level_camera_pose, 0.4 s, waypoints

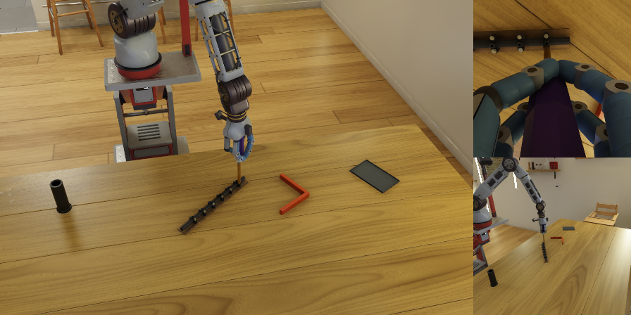R 17 973 1172, 7 100 2, 64 -6 77, 0, tips 21 0 143, 18 9 146, -18 4 143, -18 -5 145. Base. Camera 1125, 0 64 76, 100 -1 0
R504743543507600502564494577000t500500500i500500500m500500500r500500500 B500500500

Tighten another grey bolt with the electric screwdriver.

R504743543507600503563493577000t497518488i500464476m500472480r500533477
